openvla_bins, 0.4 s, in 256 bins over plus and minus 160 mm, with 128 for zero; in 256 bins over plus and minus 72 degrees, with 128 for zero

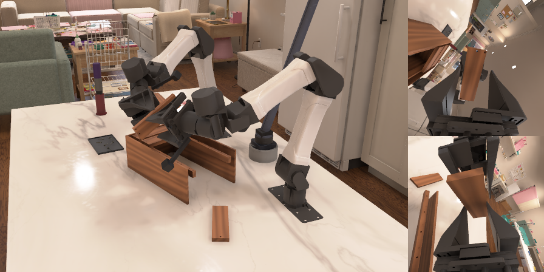R -133 -62 1238, 17 60 -78, -40 -68 -61, 42. L -130 -21 1184, -72 -18 67, -41 -68 -61, 62. Camera 1443, 0 -92 -40

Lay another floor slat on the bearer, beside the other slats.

140 153 136 147 120 152 110 139 152 112 144 124 100 226
